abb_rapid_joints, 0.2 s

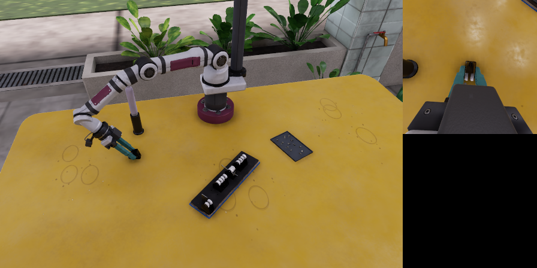R joints 70 77 43 -21 113 168, 216 -382 20, 10 58 -81, 99 -16 0, 22. Camera 1053 -237 860, -73 11 -68, 18 98 -2
MoveAbsJ [69.8,77.0,42.9,-20.6,113.0,167.9], vmax, fine, tool0;
g_MoveTo 22.5;

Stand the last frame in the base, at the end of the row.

g_MoveTo 0.0;
